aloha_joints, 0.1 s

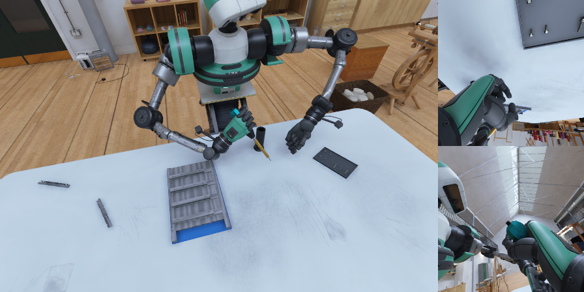R joints 38 41 -57 101 -2 67 108, 333 9 223, -64 76 11, 49 29 82, 0, tips 36 65 102, 20 36 71, 5 34 71, -9 29 67, -20 28 66. L joints 81 83 -100 124 -73 21 -15, 463 169 80, 72 -69 -9, 33 22 92, 4, tips 17 -33 107, 18 -61 108, 6 -44 74, -10 -41 66, -21 -39 60. Torso joints 206. Base. Camera 956 -221 694, -70 12 -71, 21 98 -5
[1.407, 1.454, -1.750, 2.167, -1.265, 0.372, -0.269, 0.04, 0.017, -0.033, 0.107, 0.018, -0.061, 0.108, 0.006, -0.044, 0.074, -0.010, -0.041, 0.066, -0.021, -0.039, 0.060, 0.664, 0.709, -0.995, 1.766, -0.037, 1.164, 1.885, 0.00, 0.036, 0.065, 0.102, 0.020, 0.036, 0.071, 0.005, 0.034, 0.071, -0.009, 0.029, 0.067, -0.020, 0.028, 0.066, 0.206, 0.000, 0.000, 0.000]

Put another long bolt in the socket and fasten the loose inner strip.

[1.423, 1.449, -1.725, 2.128, -1.271, 0.484, -0.396, 0.03, 0.017, -0.034, 0.107, 0.018, -0.061, 0.108, 0.006, -0.044, 0.075, -0.010, -0.041, 0.067, -0.021, -0.039, 0.059, 0.636, 0.780, -0.962, 1.808, 0.016, 1.101, 1.909, 0.00, 0.034, 0.071, 0.098, 0.021, 0.045, 0.054, 0.005, 0.045, 0.057, -0.010, 0.040, 0.052, -0.022, 0.039, 0.048, 0.206, 0.000, 0.000, 0.000]
